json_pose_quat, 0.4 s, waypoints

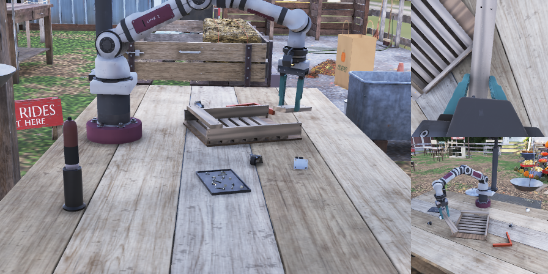R 527 -75 127, -3 11 -99, 88 -48 -8, 37. Camera 271 -1607 475, 1 96 -28, 100 0 2
{"arm": {"position": [0.527, -0.075, 0.127], "rotation": [0.054, -0.859, -0.509, -0.016], "gripper": 0.037}}

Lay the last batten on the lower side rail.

{"arm": {"position": [0.537, 0.025, 0.137], "rotation": [0.091, -0.695, -0.711, -0.055], "gripper": 0.029}}
